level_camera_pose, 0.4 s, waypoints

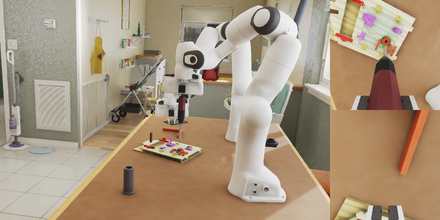R 61 488 1891, 6 100 -3, 100 -6 -4, 7. L 98 298 1591, -1 100 0, 99 1 -16, 34. Camera 590, 1 22 98, 100 -4 0
R515622723506600497600494496007 L524575648499600500599501484034

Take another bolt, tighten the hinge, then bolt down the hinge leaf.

R520623747505600498599496515009 L536577663500600500599500484000
